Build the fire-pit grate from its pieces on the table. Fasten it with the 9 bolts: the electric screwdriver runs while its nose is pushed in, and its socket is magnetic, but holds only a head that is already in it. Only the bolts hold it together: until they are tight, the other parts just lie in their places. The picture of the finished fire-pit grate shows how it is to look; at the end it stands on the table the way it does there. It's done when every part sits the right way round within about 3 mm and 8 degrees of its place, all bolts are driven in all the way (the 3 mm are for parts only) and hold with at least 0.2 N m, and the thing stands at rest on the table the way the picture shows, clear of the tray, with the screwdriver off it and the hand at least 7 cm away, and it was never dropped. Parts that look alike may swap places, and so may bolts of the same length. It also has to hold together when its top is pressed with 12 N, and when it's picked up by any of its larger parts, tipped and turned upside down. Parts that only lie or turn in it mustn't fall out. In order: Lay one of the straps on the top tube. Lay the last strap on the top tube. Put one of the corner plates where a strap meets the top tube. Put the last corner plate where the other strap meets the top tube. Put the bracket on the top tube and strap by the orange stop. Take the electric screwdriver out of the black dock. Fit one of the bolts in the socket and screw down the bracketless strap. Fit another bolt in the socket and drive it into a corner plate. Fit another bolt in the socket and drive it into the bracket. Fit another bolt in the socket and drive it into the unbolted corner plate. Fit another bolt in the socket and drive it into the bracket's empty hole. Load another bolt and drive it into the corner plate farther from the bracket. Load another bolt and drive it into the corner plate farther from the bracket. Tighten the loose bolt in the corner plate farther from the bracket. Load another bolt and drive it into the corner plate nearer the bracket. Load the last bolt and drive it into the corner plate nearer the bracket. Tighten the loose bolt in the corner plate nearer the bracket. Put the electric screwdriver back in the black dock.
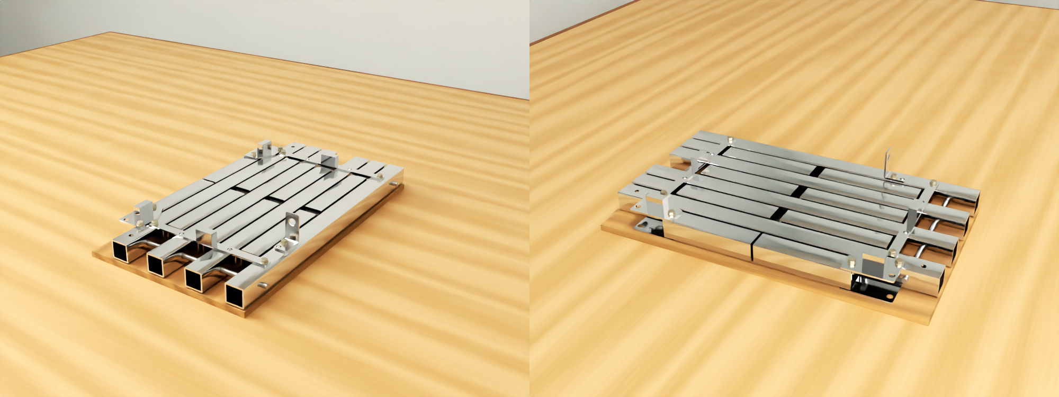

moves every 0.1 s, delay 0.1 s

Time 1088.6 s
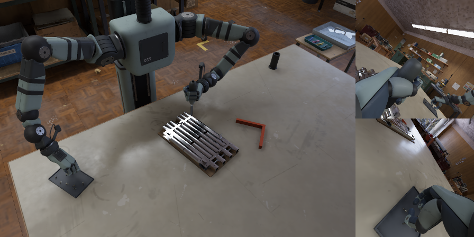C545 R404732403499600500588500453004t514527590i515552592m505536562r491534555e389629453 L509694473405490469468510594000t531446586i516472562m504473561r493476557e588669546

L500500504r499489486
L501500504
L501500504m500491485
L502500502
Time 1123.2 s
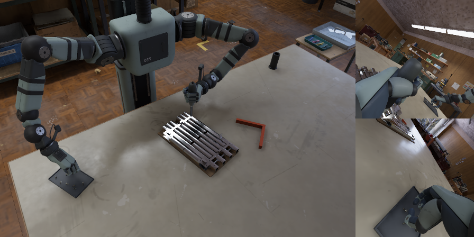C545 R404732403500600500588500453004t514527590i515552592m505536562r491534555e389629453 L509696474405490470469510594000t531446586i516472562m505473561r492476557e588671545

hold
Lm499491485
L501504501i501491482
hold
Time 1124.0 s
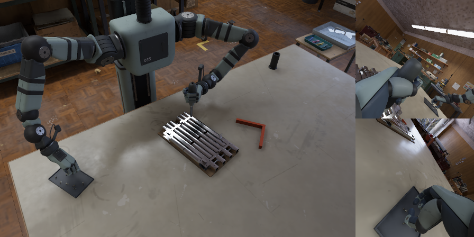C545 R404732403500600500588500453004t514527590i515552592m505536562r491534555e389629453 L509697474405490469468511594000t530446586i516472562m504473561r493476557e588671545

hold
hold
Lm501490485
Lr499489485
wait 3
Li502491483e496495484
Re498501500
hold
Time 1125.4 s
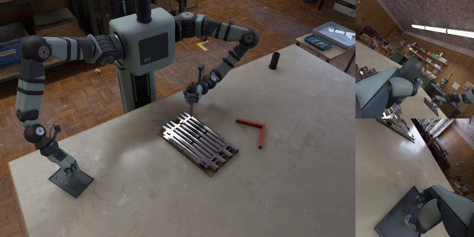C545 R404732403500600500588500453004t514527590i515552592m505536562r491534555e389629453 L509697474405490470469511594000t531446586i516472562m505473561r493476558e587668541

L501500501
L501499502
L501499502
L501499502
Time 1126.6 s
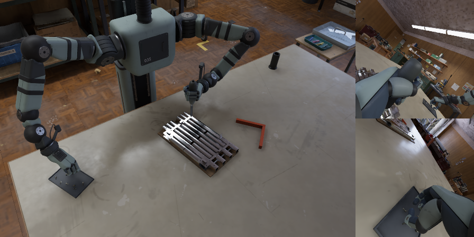C545 R404732403500600500588500453004t514527590i515552592m505536562r491534555e389629453 L509693474405489470469510594000t531446586i516472562m504473561r493476557e588665542

hold
hold
hold
hold
hold
hold
hold
hold
hold
hold
hold
hold
hold
hold
Lr499489486
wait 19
Li502492482
hold
hold
hold
hold
hold
Lr498489485
Lm500490486
hold
hold
hold
Lr499489486
hold
hold
Lr500489486
hold
hold
hold
hold
hold
hold
hold
hold
hold
hold
hold
hold
hold
Lm500491485
hold
hold
hold
hold
hold
Lr499489485
hold
Li502491483
hold
hold
Lm501490485
hold
hold
hold
hold
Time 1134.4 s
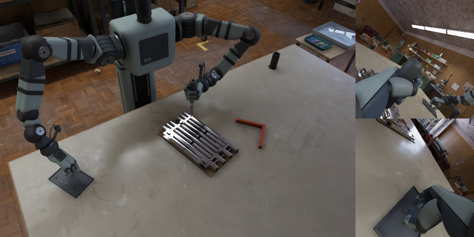C545 R404732403499600500588501453004t514527590i515552592m505536562r491534555e389629453 L509693474405490470469510594000t530446587i517472562m504473561r493476557e588665542

hold
hold
hold
hold
hold
Lm500490485
hold
hold
hold
hold
hold
hold
hold
hold
hold
hold
hold
hold
hold
hold
Lm500490486
Lr498489486
hold
hold
hold
Lr499489486
hold
hold
hold
Lr500489486
hold
hold
hold
hold
hold
hold
Lm500491485
Li501491482
hold
Lt497490494
hold
hold
hold
hold
hold
Li502491482
hold
Lr499489485
hold
hold
hold
hold
hold
hold
hold
hold
Li503491483
hold
hold
Lt498490493
hold
hold
hold
hold
Li502491483
Lt498491494
hold
Lm501490486
hold
hold
hold
hold
Li501491482
hold
hold
hold
hold
Lm500490485
Lt497491494
hold
hold
hold
hold
hold
hold
hold
Li502491483
hold
hold
hold
hold
Lm500490485r498489486
hold
hold
Lr499489486
hold
hold
hold
hold
Lr500489486
hold
hold
hold
hold
hold
hold
hold
hold
hold
hold
hold
hold
Li503492483
hold
hold
hold
Lt498491495r499489486
hold
Li502491483
hold
hold
hold
hold
hold
hold
hold
Li501491482
Lt498490493
hold
Lr498489485
hold
hold
Lt497491494
hold
Lr499489486
hold
Lr500489486
hold
hold
Li502491483
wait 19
Li503491483
hold
hold
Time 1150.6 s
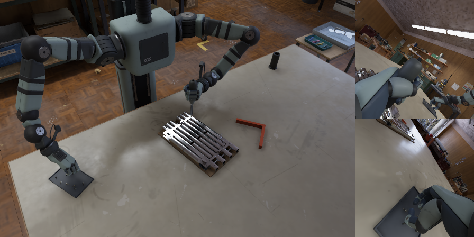C545 R404732403499600500588501453004t514527590i515552592m505536562r491534555e389629453 L509693474405490470469510594000t531446586i517472562m505473561r493476557e588665542

hold
hold
hold
hold
Li502491483
hold
hold
hold
hold
hold
hold
hold
hold
Li501491482r499489485
hold
hold
hold
hold
hold
hold
hold
hold
Li502491483
hold
Lr499489486
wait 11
Lm501490485
hold
hold
hold
hold
hold
hold
hold
hold
hold
hold
Lm500490485
Li503491483
hold
hold
hold
hold
hold
Li502491482
hold
hold
hold
R500502501
R499507502500500499500
R499511503
R499512503
R499511502 Lm500490485
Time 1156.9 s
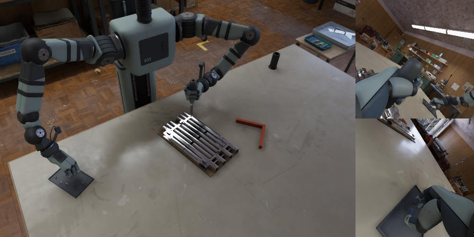C545 R404735403500600500588500453004t514527590i515552592m505536562r491534555e387633452 L509693474405490470469510594000t531446586i517472562m505473561r493476557e588665542

R500509501 Li501491483
R500505501
hold
hold
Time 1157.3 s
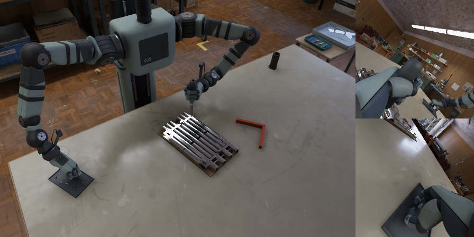C545 R404739403501600500588500453004t514527590i515552591m505536562r491534555e387635451 L509693474405490470469510594000t530446586i516472562m505473561r493476557e588665542

Rt500501500i500499500
Rt500505500i500495500
R500500501
hold
Rt500503500i500496500
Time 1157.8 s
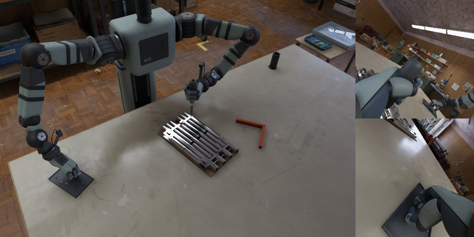C545 R404739403500600500588500453000t514531590i515547591m505536562r491534555e387635451 L509693474405490470469510594000t530446586i516472562m505473561r493476557e588665542

Ri500496500 Li502491483
Rt500503500
Rt500503500i500497500
Rt500499500i500500501
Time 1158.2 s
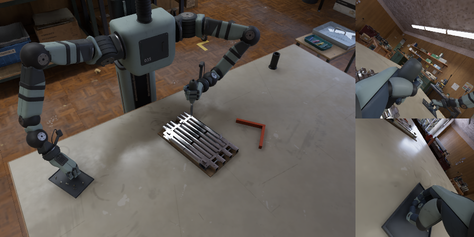C545 R404739403500600500588500453000t514533591i516545591m505536562r491534555e387635451 L509693474405490470469510594000t530446586i516472562m505473561r493476557e588665542

R500499501t500501499i500498499m500500499r500500499
R500498501t501503498i501496498m500500497r500500497
R500495502
R500493502t501504498m500500497
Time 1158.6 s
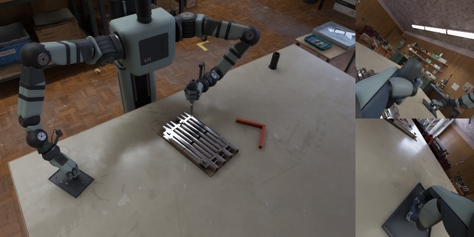C545 R404738404500600500588500453000t515533590i516544591m505536560r491534553e387634451 L509693474405490470469510594000t530446586i516472562m505473561r493476557e588665542

R500492502m500500497r500500498
R500492501r500500498
R500494501m500500497r500500498
Rr500500498
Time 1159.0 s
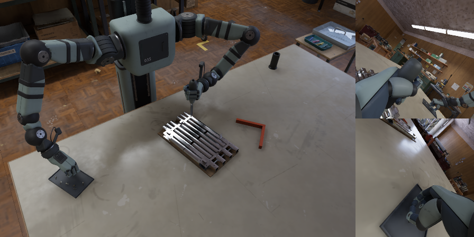C545 R403735404500600500588500453000t515533590i516544591m505536557r491534551e387632452 L509693474405490470469510594000t530446586i516472562m505473561r493476557e588665542

Rm500500497r500501498
Rr500501498
Rm500501498
Rr500501499
Rr500501499
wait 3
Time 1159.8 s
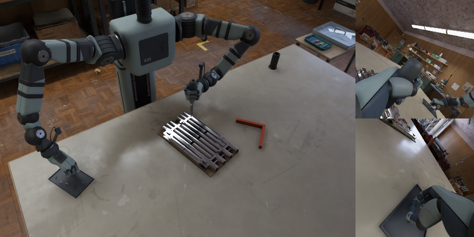C545 R403735404500600500588500453000t515533590i516544591m505537554r491536548e387632452 L509693474405490470469510594000t531446586i516472562m505473561r493476557e588665542

hold
Li503492482
hold
Lr499489485
hold
Lt498491494
hold
Li502491483
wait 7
Li501491483
hold
R501498501
R506495504499498500500 L499492497501501500500
R513491508499495500500 L498484490502502500500
R523493514499489500500 L495482476505503499500
R533497521499482501500 L491487462509505500500t497491495
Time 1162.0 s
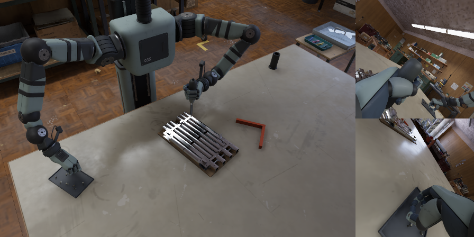C545 R407733406500600499590499457000t515533590i516544591m505537554r491536548e390629452 L509689471405490471471508595000t531446586i516472562m505473561r493476557e587660539

R538500524499477501500 L488492451513505501500
R539500524499474500500 L488497447515504502500
R537500524499472500500 L487500446516502503500r500489486
R535500525499471500500 L485504447517499504500e477493466
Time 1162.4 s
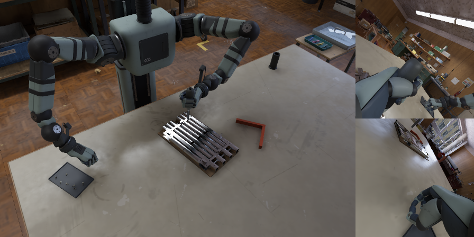C545 R423734415500600498600500490000t515533590i516544591m505537554r491536548e400626448 L504687450403492477478489597000t530446586i516472562m505473561r493476557e578651525

R535500524499472500500 L486507448519496506500
R534500522499472499500 L487510449520492509500
R534500521499472499500 L487515451521489512500i502491483
R535500521498473499500 L486520454521487514500
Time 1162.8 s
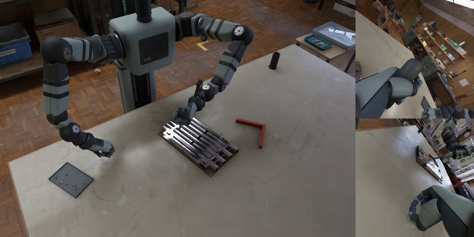C545 R437734424502600496595500531000t515533590i516544591m505537554r491536548e413625444 L498690428406488468475462589000t530446586i516472562m505473561r493476557e568652512

R535500521498475499500 L486526458521485515500
R535500521499477500500e533501498 L486530461521484516500
R533501520500480500500 L487534466520484517500r499489486
R529502518500484499500 L488538471519484516500m500490486
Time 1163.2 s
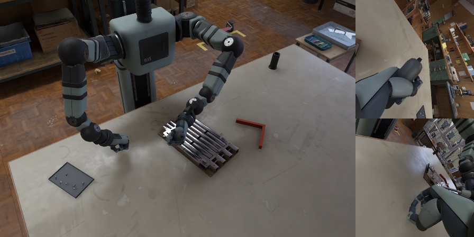C545 R454735433504600496576500565000t515533590i516544591m505537554r491536548e428625443 L491703407421479443473429565000t530446586i516472562m505473561r493476557e557662502

R522505515499489499500 L488538478517486514500
R516508511499493499500i500496497 L488536484514489512500
R509509506500496500500 L487529494511492508500
R504508502500498500500 L486521503507494505500
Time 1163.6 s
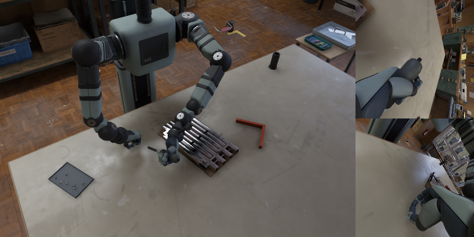C545 R461738438505600496568500574000t515533590i516544591m505537554r491536548e435627442 L487717399434478428478414546000t530446586i516472562m504473561r493476558e547674497

R501506501 L487513509504497503500
Ri501496498 L489508511
L493503509
L497501504501500500500r498489485
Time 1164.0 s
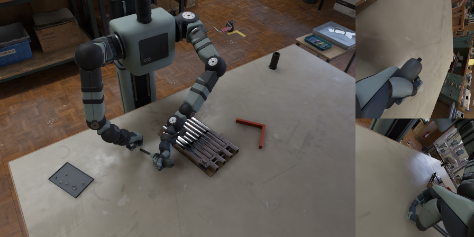C545 R461739438506600496567499574000t515533590i516544591m505537554r491536548e435628442 L482722402437479425480411541000t530446586i516472562m504473561r493476558e545676497

hold
Rt500504499 Lt498491494i503491483
hold
hold
